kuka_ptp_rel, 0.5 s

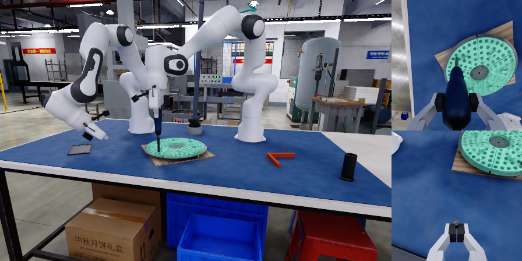R joints -5 29 0 118 27 76 19, 503 -322 87, -56 48 -67, 66 75 -1, 2. L joints 8 21 37 114 -17 50 -21, 499 -53 209, 1 0 -100, -97 -25 -1, 36. Camera 1406 326 380, -95 -21 -24, -22 97 1

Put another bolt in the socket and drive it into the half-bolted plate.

R: PTP_REL {A1 -3.43, A2 4.53, A3 3.58, A4 -2.22, A5 13.91, A6 8.62, A7 3.94}
R: GRIP(0.3)
L: GRIP(26.6)
